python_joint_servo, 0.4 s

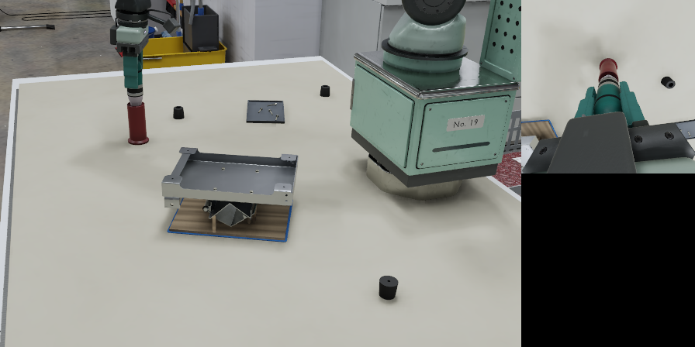R joints 28 56 -6 74 7 47 -16, 522 -343 148, 6 -3 -100, -34 -94 0, 35. Camera 674 1009 591, -28 -85 -45, -95 31 2
arm.servo_j([0.481, 0.982, -0.104, 1.298, 0.128, 0.812, -0.273])
arm.gripper.move(0.035)

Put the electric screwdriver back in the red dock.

arm.servo_j([0.481, 0.985, -0.104, 1.299, 0.128, 0.811, -0.272])
arm.gripper.move(0.000)
